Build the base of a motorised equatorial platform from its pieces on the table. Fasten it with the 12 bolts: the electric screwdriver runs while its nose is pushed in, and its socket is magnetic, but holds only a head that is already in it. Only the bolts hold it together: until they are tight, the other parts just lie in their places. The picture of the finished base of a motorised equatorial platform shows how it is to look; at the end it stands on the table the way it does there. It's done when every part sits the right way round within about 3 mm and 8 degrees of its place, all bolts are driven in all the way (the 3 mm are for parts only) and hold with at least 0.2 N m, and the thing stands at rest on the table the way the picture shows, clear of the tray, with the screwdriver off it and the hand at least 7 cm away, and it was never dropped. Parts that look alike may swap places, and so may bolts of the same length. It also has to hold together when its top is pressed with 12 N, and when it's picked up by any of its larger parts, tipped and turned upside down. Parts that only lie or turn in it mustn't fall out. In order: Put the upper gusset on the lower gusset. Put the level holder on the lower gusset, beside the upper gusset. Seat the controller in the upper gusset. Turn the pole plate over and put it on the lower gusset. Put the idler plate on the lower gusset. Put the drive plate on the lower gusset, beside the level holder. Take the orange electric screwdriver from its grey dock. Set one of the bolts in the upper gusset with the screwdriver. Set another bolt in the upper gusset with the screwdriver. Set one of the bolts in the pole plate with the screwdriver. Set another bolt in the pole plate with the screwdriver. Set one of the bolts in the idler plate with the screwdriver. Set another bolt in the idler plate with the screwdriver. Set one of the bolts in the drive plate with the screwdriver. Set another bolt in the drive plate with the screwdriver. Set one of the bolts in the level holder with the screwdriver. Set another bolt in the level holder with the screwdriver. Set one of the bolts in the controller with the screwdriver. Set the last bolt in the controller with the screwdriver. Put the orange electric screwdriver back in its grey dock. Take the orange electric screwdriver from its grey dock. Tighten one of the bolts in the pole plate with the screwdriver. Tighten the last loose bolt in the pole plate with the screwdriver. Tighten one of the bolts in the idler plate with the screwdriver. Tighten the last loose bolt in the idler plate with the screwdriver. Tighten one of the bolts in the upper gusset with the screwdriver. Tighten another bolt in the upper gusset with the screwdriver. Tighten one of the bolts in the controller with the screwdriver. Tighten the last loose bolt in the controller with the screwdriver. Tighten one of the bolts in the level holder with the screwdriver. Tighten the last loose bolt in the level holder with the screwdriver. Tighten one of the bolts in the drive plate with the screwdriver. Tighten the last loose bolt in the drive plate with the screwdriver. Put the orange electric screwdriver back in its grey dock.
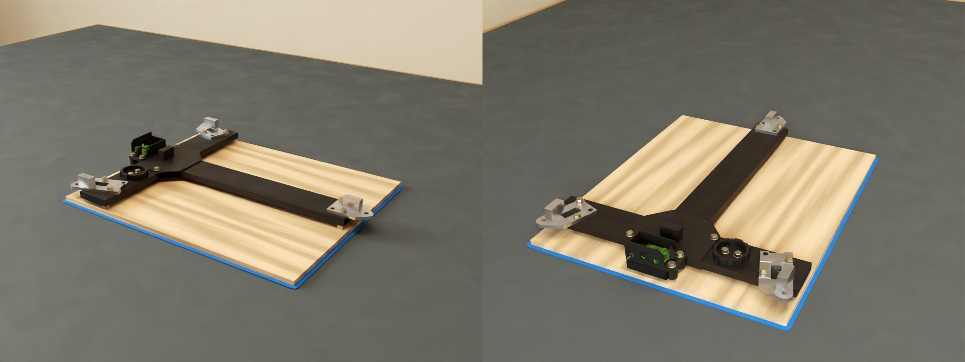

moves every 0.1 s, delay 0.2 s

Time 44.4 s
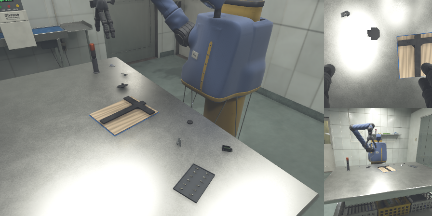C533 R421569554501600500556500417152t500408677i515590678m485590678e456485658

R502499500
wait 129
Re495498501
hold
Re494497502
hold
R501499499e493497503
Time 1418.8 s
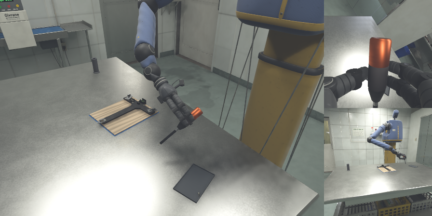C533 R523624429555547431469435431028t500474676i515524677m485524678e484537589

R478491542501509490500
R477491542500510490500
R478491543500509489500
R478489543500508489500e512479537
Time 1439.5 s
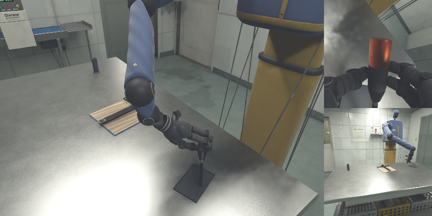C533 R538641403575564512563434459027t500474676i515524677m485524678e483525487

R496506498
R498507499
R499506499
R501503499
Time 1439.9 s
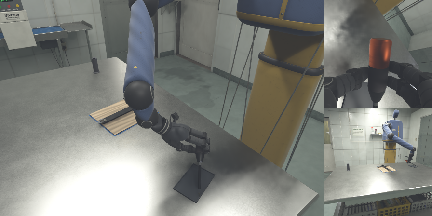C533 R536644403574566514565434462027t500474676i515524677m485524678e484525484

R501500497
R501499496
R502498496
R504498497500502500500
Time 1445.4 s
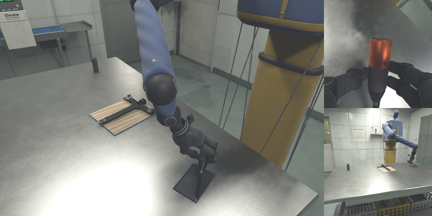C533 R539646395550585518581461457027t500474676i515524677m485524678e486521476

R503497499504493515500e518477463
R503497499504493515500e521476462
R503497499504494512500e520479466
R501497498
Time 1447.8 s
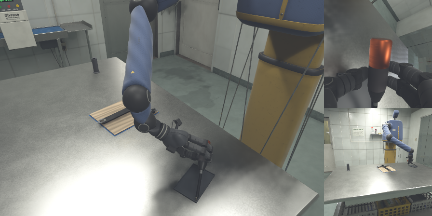C533 R539646395583556494547426452027t500474676i515524677m485524678e483531491

R501500501495507485500
R501499501496506488500
R501499500498503494500
R502498499500499501500
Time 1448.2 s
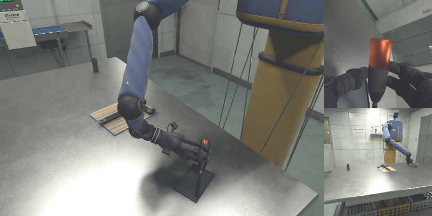C533 R538646395592535482523415454027t500474676i515524677m485523678e487540496

R503498499502497508500
R502497499503495512500
R501497499504494513500
R501497498504493514500
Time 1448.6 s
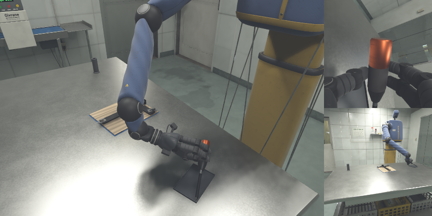C533 R539646395592535481523414454027t500474676i515524677m485523678e487541496

R502497499504493513500
R502496498503494511500
R502496499502496508500
R501496501501498505500
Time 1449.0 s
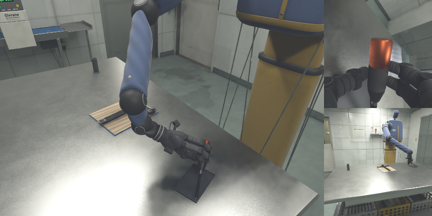C533 R539646394584554493544424452027t500474676i515524677m485523678e484532491

R501495503
R500493505
R499492508
R497494512
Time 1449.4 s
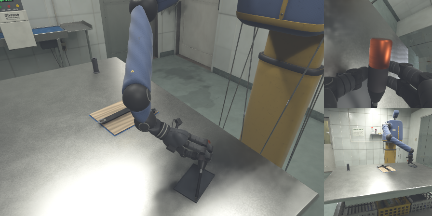C533 R539645395581559496550428452027t500474676i515524677m485523678e482530492

R495496513
R497496510
R499497505i500486496
hold
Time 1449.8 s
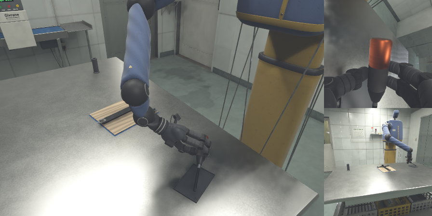C533 R537643399581559496550428452027t500474676i515524677m485523678e480529496

hold
hold
hold
R501498501
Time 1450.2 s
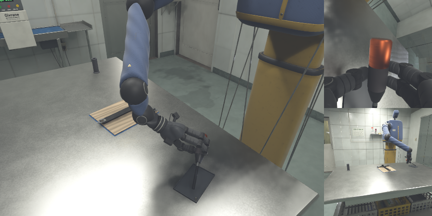C533 R537643401581559496550428452027t500474676i515524677m485523678e479529497

hold
hold
hold
hold
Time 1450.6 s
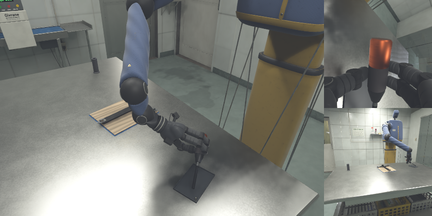C533 R536643401581559496550428452027t500474676i515523677m485523678e479529498

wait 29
Rm500487496
hold
hold
Ri500486495
hold
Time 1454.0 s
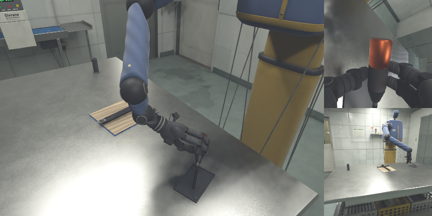C533 R537643401581559496550428452027t500474676i515523677m485523678e479529498

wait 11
R501495500
R501491500
R501489501500500502500
R501490503499499505500
R500492505498498508500
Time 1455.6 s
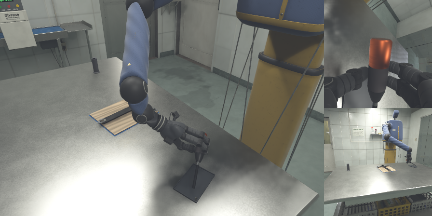C533 R536641401581559496550428452027t500474676i515523677m485523678e479528498

R500496507498498511500
R499501510498498513500m500486495
R499504511497497515500
R498506511497497516500
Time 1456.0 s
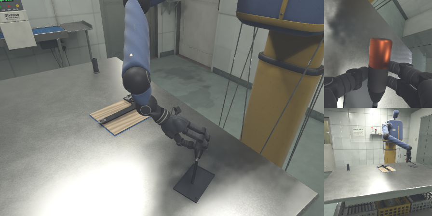C533 R536639404572569496561434455027t500474676i515523677m485523678e474523504

R499506511497497516500
R499506511498497517500
R498506511498497517500
R498505510498497516500
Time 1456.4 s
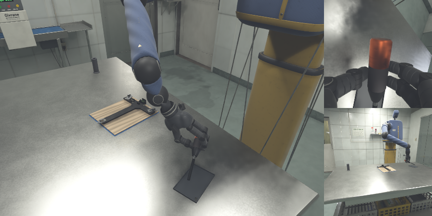C533 R534643408556583496575447460027t500474676i515523677m485523678e472520508

R499506511498497516500
R499507512498496517500
R499507512499496517500e500493491
R500507511499497517500
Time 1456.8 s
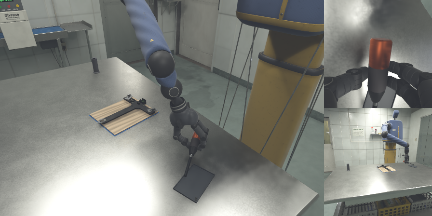C533 R532647413532595495589469466027t500474676i515523677m485523678e470517508

R500507510499497516500
R501509510499497513500
R501510507500498511500
R501511505500498508500
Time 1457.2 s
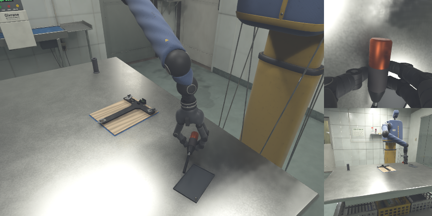C533 R531652418508599494595490471027t500474676i515523677m485523678e471516504

R501509502500499505500
R502506501
R502503500
R501501500
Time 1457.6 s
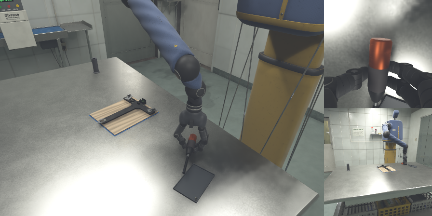C533 R531657420499600494596500473027t500474676i515523677m485523678e473519501

hold
hold
hold
hold
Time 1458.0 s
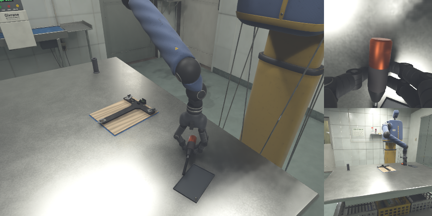C533 R531658420499600494596500473027t500474676i515523677m485523678e474519501

hold
Re500497499
R501499500
R501500499
R501501500
R501501500
hold
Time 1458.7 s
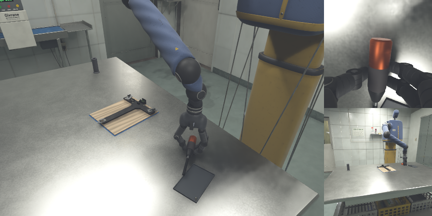C533 R531658420499600494596500473027t500474676i515523677m485523678e474519500

R501500499
R501497500
R501496500i500487496
hold
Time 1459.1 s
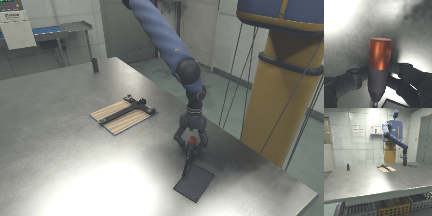C533 R531659420499600494596500473027t500474676i515523677m485523678e474519500

hold
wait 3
Rt500511497i500492498m500492498
Rt500501500i500499500m500499500
Rt500499500i500501500m500501500
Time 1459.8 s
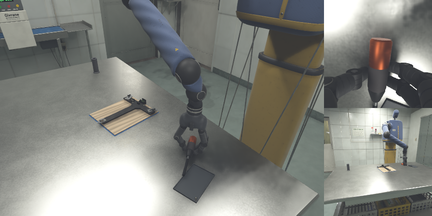C533 R531659420499600494596500473027t500474676i515524677m485523678e474519500

Rt500498500i500503500m500502500
Rt500497499i500504499m500503499
Rt500497499m500503499
Ri500502499m500503499
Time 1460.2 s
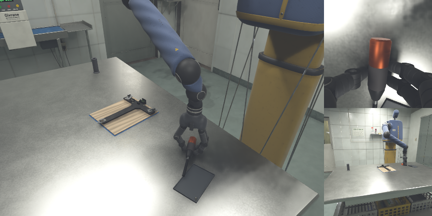C533 R531659420499600494596500473033t500471676i515527678m485526678e474519500

Ri500502500m500503500
Ri500502501m500503501
hold
Rt500501500m500501500
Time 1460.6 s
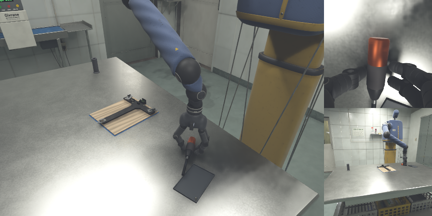C533 R531659420499600494596500473039t500468676i515529677m485530678e474519500

hold
Rt500501501
Rt500501501
hold
Rt500502500
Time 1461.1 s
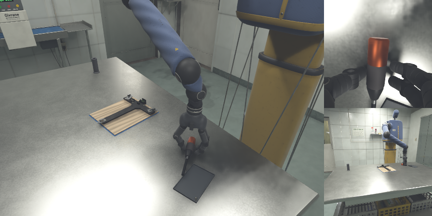C533 R531659420499600494596500473040t500468676i515530678m485531678e474519500

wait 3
R501499499501500500500t500501499
R501499498503501500500
R501499497504502499500
R500499496505502499500
R500499497504502499500
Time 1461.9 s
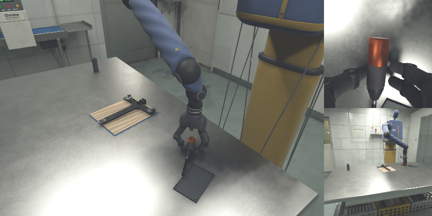C533 R531659420499600496596500472039t500469676i515530678m485531678e474519499

hold
hold
hold
hold
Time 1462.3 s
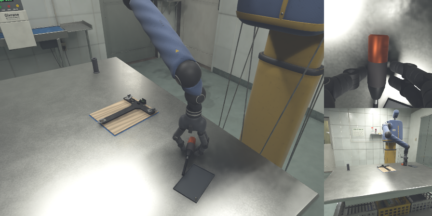C533 R530659419500600501595500470039t500469676i515530678m485531678e476519495

hold
hold
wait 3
Rt500499500
hold
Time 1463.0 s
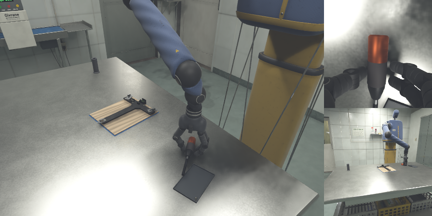C533 R530659419500600501595500470039t500469676i515530678m485531678e476519495

hold
Rt500501500
Rt500501500
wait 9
Rt500501500
R500500501
R500500502t500499500i500496500m500496500
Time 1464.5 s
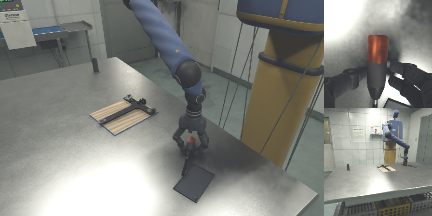C533 R530659419500600501595500470040t500468676i515530678m485531678e476519495

hold
R501499500i500496500m500496500
Ri500496500m500496500
Rt500499500i500496500m500496500
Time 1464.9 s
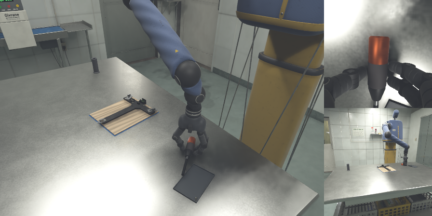C533 R530659420500600501595500470037t500468676i515527678m485527678e475519496

Ri500496500m500499500
Rt500504499i500498499m500497499
Rt500512497i500493497m500492497
Rt500519495i500487496m500487496
Rt500518494i500486495m500485495
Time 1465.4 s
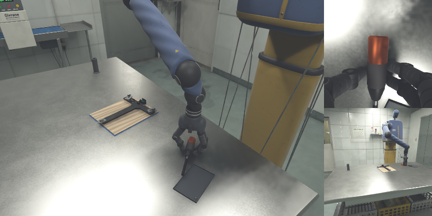C533 R530659420500600501595500470035t500468676i515524678m485525678e476519496

R501499500t500518494i500484495m500484495
Rt500518494
hold
hold
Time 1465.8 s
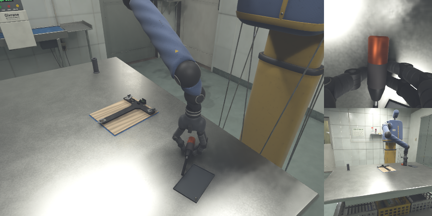C533 R530659420500600501595500470029t500472675i515523677m485524677e475519496

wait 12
R501498499
R501496499501500500500
R502492496502499500500
R504488492504499501500
R505485488508499502500
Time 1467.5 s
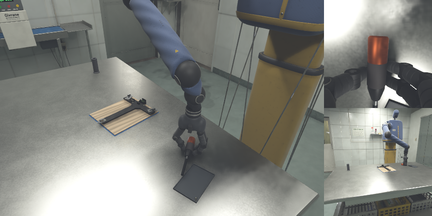C533 R530658419501600502595500470029t500471675i515523677m485523677e476518494

R508482482511499503500
R510481477513498503500
R511481474515498503500
R511481473515498504500
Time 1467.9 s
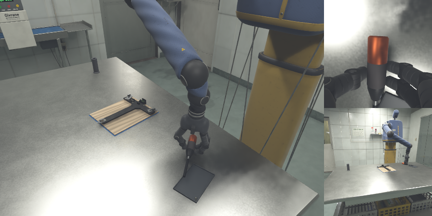C533 R531653415498599512596505472029t500471676i515523677m485523677e480516483

R511482475515498504500e543491440
R511484477514498504500t500519493e546485440
R510486479512499503500e546478443
R508487482510499503500e543477450
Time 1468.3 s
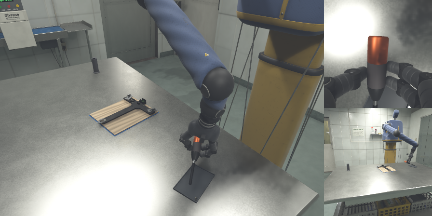C533 R535646405494594533596514477029t500471676i515523677m485523677e495512458

R506490487507499502500e534484464
R504493492504500501500e523491478
R501496497502500501500
hold
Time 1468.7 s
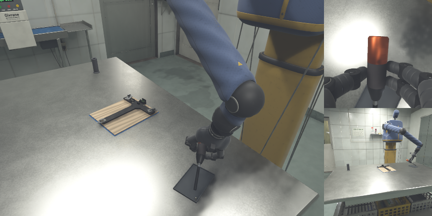C533 R538642398490588547596521481029t500471675i515523677m485523677e511503438

hold
hold
hold
hold
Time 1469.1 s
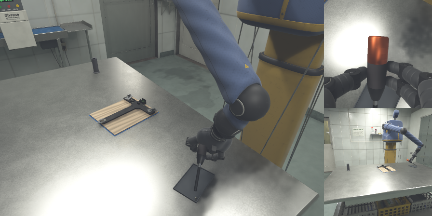C533 R538641397490587548596522481029t500471675i515523677m485523677e514502436

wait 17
R501498500500499500500
R499501500499496501500e505494494
R496504499499493501500e509488490
R498506498499494501500
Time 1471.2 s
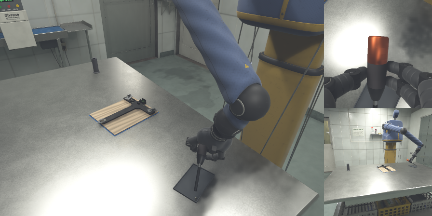C533 R538641397489587548596522482029t500471675i515523677m485523677e514502436

R501506497
R502505498
R501503499
R500501499
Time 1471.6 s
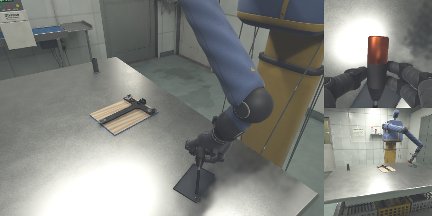C533 R537644396485587546597523489029t500471675i515523677m485523677e517500433

R500499498
R500498497
R501498497
R501499499
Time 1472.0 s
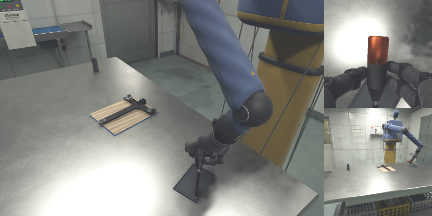C533 R537646395485587546597523489029t500471675i515523677m485523677e518501432

hold
R500499501
R501499501
R501499501
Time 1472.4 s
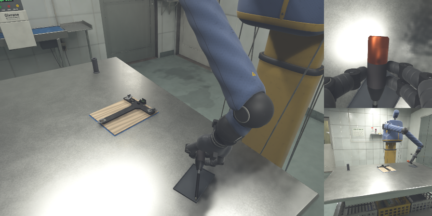C533 R537646394485587546597523489029t500471675i515523677m485523677e519502432

hold
hold
hold
hold
hold
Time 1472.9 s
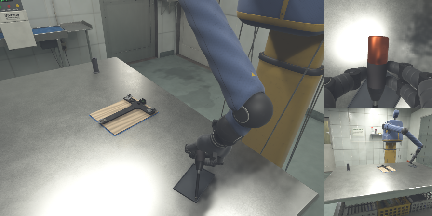C533 R537646394485587546597523489029t500471675i515523677m485523677e519502432

hold
R501499500
hold
R501498499
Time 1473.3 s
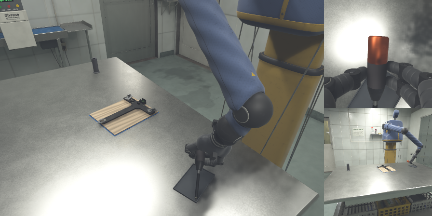C533 R537646394485587546597523489029t500471675i515523677m485523677e519502432

R501498498
R501498501
R501498501
hold
